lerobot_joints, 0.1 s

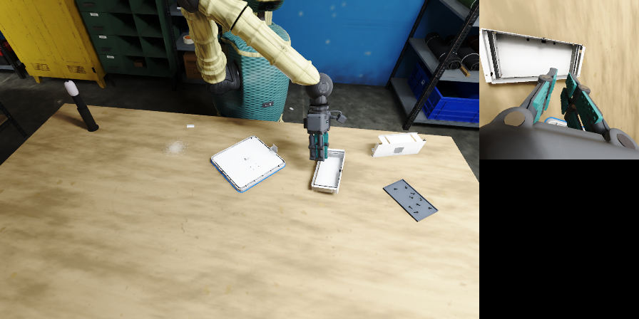R joints 154 15 41 117 -71 -48 43, 690 -22 93, 49 -7 -87, 49 -80 34, 19. Torso joints 302. Base. Camera 1205 -485 750, -65 21 -73, 32 95 -1
{"j1.pos": 153.9, "j2.pos": 15.1, "j3.pos": 40.7, "j4.pos": 117.0, "j5.pos": -70.7, "j6.pos": -47.8, "j7.pos": 42.9, "grip.pos": 17, "t1.pos": 301.8, "forward.pos": 0.0, "left.pos": 0.0, "turn_left.pos": 0.0}

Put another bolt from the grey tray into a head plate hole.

{"j1.pos": 153.9, "j2.pos": 11.4, "j3.pos": 39.9, "j4.pos": 115.6, "j5.pos": -79.1, "j6.pos": -40.6, "j7.pos": 49.5, "grip.pos": 13, "t1.pos": 302.4, "forward.pos": 0.0, "left.pos": 0.0, "turn_left.pos": 0.0}
